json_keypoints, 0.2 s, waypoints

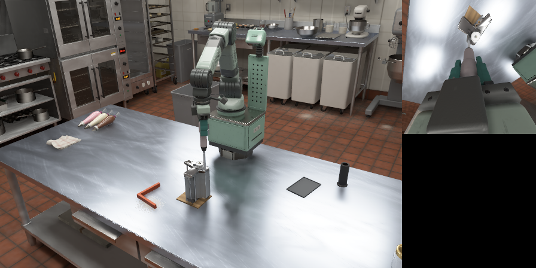R 473 125 351, 0 0 -100, -73 -68 0, 34. Camera 1507 891 947, -72 -54 -43, -59 81 -4
{"arm": {"points": [472.2, 125.6, 470.8, 492.3, 143.6, 350.7, 452.7, 106.4, 350.8]}}

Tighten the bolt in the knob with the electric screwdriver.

{"arm": {"points": [471.4, 123.8, 478.2, 479.5, 130.5, 358.2, 463.9, 115.9, 358.3]}}
